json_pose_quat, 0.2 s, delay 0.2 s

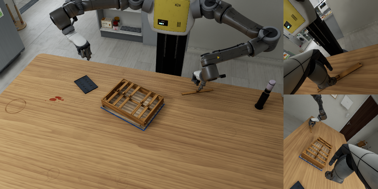R 596 -379 1053, 0 0 -100, 35 94 0, 10, tips 15 32 134, 16 70 135, 7 47 80, -11 44 71. L 417 251 814, -1 0 -100, 88 47 0, 12, tips 15 -30 134, 17 -71 136, 7 -47 80, -11 -43 71. Base. Camera 1480 176 1816, -66 -18 -73, -26 97 -1
{"right": {"position": [0.596, -0.379, 1.053], "rotation": [0.001, 0.179, 0.984, 0.001], "gripper": 0.010, "thumb": [0.015, 0.032, 0.134], "index": [0.016, 0.070, 0.135], "middle": [0.007, 0.047, 0.080], "ring": [-0.011, 0.044, 0.071]}, "left": {"position": [0.417, 0.251, 0.814], "rotation": [0.003, -0.516, -0.856, 0.001], "gripper": 0.012, "thumb": [0.015, -0.030, 0.134], "index": [0.017, -0.071, 0.136], "middle": [0.007, -0.047, 0.080], "ring": [-0.011, -0.043, 0.071]}, "base": [0.000, 0.000, 0.000]}

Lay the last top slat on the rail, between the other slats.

{"right": {"position": [0.597, -0.379, 1.053]}, "left": {"position": [0.418, 0.251, 0.804], "rotation": [0.002, -0.517, -0.856, 0.001], "thumb": [0.015, -0.031, 0.134], "ring": [-0.011, -0.044, 0.071]}}
